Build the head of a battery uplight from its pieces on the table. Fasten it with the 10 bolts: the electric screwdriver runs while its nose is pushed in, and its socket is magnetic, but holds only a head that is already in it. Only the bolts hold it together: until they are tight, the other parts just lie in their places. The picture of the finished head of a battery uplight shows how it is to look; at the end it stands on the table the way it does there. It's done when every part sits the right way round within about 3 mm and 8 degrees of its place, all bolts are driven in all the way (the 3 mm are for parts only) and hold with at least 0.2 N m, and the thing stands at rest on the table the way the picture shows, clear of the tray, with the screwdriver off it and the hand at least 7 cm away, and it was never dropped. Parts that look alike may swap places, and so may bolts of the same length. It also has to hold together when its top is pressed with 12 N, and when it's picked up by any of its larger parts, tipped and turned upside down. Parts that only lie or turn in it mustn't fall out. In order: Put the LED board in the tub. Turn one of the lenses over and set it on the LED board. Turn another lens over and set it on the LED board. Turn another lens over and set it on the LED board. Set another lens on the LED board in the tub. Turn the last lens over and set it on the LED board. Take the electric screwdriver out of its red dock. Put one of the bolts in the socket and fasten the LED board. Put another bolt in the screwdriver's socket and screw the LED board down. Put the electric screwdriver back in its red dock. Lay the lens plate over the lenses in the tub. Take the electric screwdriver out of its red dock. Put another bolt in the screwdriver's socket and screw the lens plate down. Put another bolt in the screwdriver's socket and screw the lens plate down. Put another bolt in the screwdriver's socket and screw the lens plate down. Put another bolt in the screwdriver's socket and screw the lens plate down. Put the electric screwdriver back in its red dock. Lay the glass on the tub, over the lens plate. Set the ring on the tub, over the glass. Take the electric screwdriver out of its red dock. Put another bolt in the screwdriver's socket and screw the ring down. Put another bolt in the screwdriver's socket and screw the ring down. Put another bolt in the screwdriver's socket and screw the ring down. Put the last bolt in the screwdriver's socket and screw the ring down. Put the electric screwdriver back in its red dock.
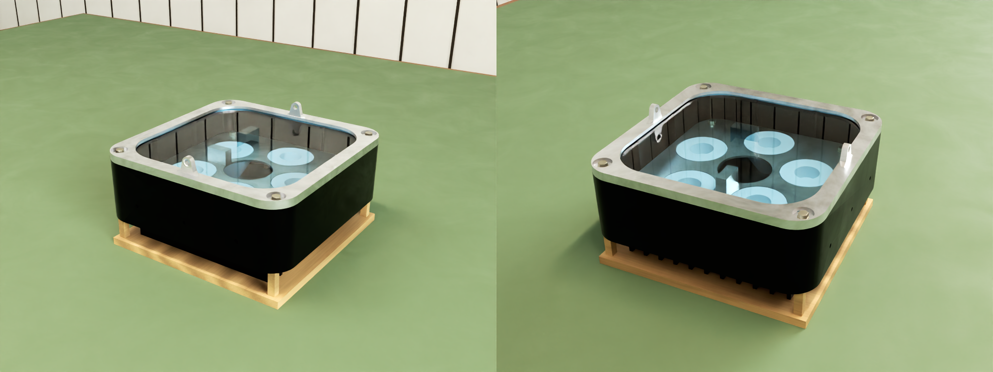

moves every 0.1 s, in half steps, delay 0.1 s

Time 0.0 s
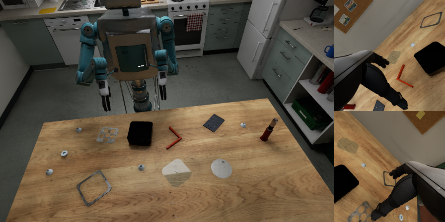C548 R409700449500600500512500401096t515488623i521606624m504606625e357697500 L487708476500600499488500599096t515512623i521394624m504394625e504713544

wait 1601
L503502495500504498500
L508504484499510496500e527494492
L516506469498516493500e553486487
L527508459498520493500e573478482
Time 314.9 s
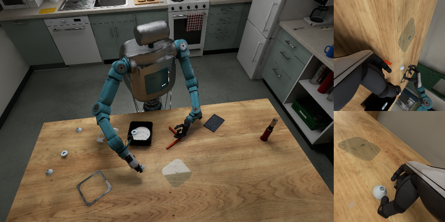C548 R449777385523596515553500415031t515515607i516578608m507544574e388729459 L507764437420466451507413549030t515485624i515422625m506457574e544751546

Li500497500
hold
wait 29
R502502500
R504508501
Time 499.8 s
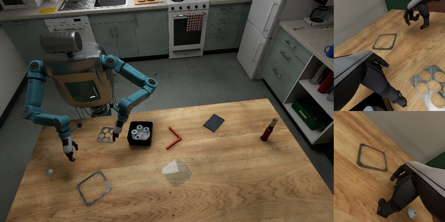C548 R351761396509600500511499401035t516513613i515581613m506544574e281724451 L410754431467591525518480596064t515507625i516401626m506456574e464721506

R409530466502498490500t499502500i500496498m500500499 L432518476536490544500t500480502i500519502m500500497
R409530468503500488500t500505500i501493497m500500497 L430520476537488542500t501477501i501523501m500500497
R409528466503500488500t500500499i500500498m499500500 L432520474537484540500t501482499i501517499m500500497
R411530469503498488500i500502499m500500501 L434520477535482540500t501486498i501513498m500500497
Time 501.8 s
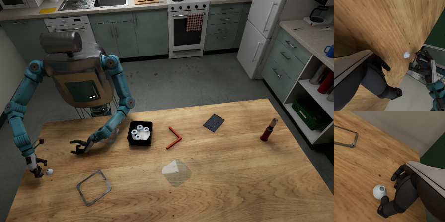C548 R305777380528596503512500401031t516515607i516578608m506544574e247726462 L340767414403478488516410540037t515489625i515417626m506457574e419752497

hold
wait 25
R500502500
R502508500
R506514501502500500500
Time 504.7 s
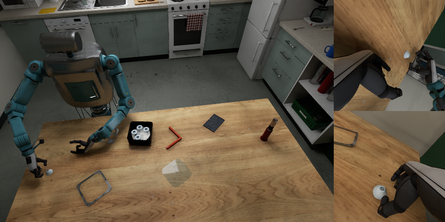C548 R305777380528596503512500401031t516515607i516578608m506544574e247726462 L340767414403478488516410540037t515489625i515417626m506457574e419752497

R510524501
R510528501
R510530501
R508526500
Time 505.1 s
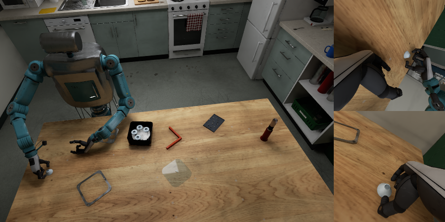C548 R307782380527596504512501401031t516515607i516578608m506544574e249728462 L340767414403478488516410540037t515489625i515417626m506457574e419752497

R506520501
R504512501
hold
hold
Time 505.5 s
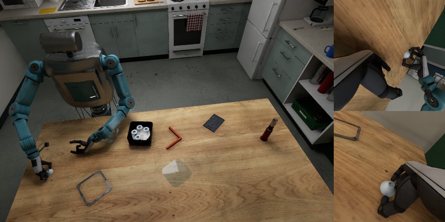C548 R308786380527596504512500401031t516515607i516578608m506544574e251730462 L340767414403478488516410540037t515489625i515417626m506457574e419752497

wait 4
R500502500
R500504500
R500504500
R500506500 L500500500
hold
Rt500501500i500500499
Rt500502500i500498500
Rt500505500i501495499m500500498
R500506500t500509499i501492498m500500497
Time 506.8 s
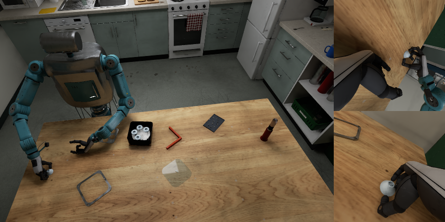C548 R308786380527596504512501401030t516516607i516577608m506544574e252730462 L340767414403478488516410540037t515489625i515417626m506457574e419752497

R500506500t500510498i501491497m500500497
Rt501509498i501493498m500500497
R500506500m500500497
Rt501508498i501493499m500500497
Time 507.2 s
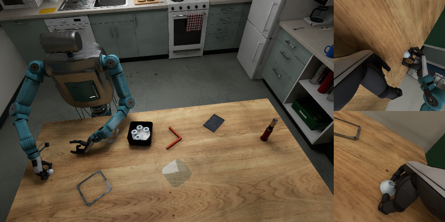C548 R308787380527596504512500401023t517521606i517572606m506544570e252730462 L340767414403478488516410540037t515489625i515417626m506457574e419752497

Rt500508498m500500497
Rt500509498i501492498m500500497
Rm500500497
Rt500510498m500500497
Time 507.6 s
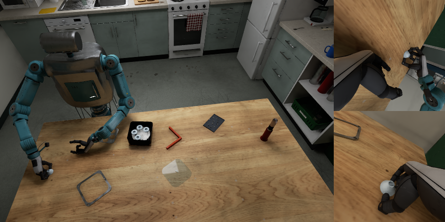C548 R308786380527596504512500401022t517521606i517572607m506544566e252730462 L340767414403478488516410540037t515489625i515417626m506457574e419752497

R500508500
Rm500501498
hold
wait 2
Re528544522
